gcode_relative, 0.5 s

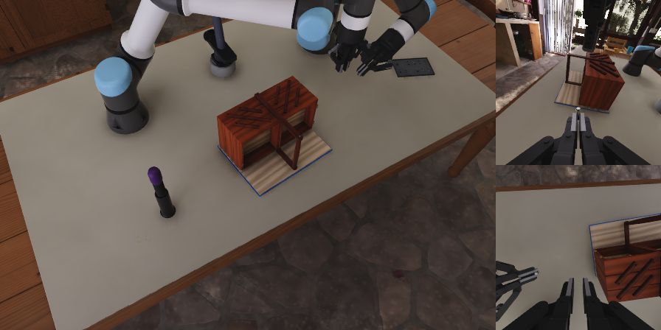R 438 193 284, 0 -1 -100, -5 -100 1, 13. L 421 313 194, 14 -89 -43, -96 -23 15, 3. Camera 1093 -509 1119, -48 27 -83, 49 87 0

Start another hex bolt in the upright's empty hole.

T1 G91 G1 X-1.4 Y3.2 Z-5.3 A0.1 B-0.2 C2.0 S13.0
T2 G91 G1 X12.6 Y-79.3 Z29.5 A-13.0 B-9.7 C-9.1 S3.6
